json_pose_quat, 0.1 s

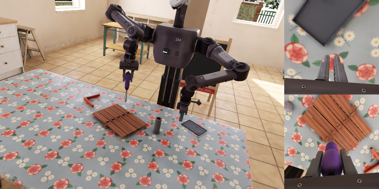R 477 -165 292, 0 0 -100, 47 -88 0, 35. L 357 196 57, -1 0 -100, 99 17 0, 8. Base. Camera 1495 277 781, -84 -28 -46, -37 92 12
{"right": {"position": [0.477, -0.165, 0.292], "rotation": [0.000, -0.971, -0.240, -0.001], "gripper": 0.035}, "left": {"position": [0.357, 0.196, 0.057], "rotation": [0.003, -0.644, -0.765, 0.001], "gripper": 0.008}, "base": [0.000, 0.000, 0.000]}

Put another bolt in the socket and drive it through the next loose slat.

{"right": {"position": [0.477, -0.165, 0.293], "gripper": 0.000}, "left": {"position": [0.350, 0.218, 0.057], "rotation": [0.003, -0.529, -0.849, 0.000], "gripper": 0.009}, "base": [0.000, 0.000, 0.001]}
